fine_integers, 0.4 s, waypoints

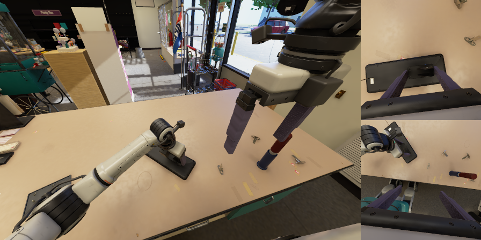R 287 -237 358, 0 0 -100, 0 -100 0, 128. L 489 -82 46, 18 -19 -96, -74 -67 0, 88. Base. Head -14 40. Camera 153 -21 573, 75 -19 -64, -25 -97 0
28719,-23684,35836,31408,13,47,12800,48893,-8181,4632,27556,-12195,3696,8759,0,0,0,-2501,6922

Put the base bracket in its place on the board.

28675,-23665,35835,31399,114,39,12800,48679,-8049,3825,27627,-12071,3567,7764,39,-2,3,-2499,6922
